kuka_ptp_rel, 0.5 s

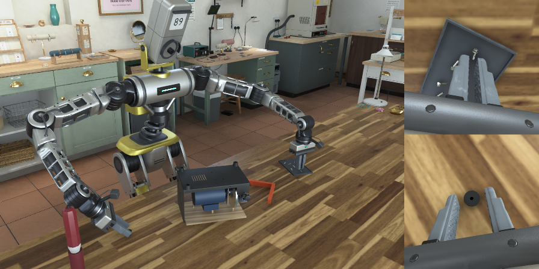R joints 43 84 -78 88 -42 47 -97, 377 -390 785, 25 61 -75, 92 -38 0, 34. L joints 63 55 -74 64 -101 77 -5, 499 436 786, 0 -1 -100, -23 -97 1, 9. Torso joints 389. Base. Camera 1279 -859 1531, -69 62 -38, 67 75 0

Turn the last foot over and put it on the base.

R: PTP_REL {A1 -0.53, A2 -0.48, A3 -0.20, A4 -0.25, A5 0.43, A6 -0.99, A7 -0.63}
R: GRIP(0.2)
L: GRIP(9.6)
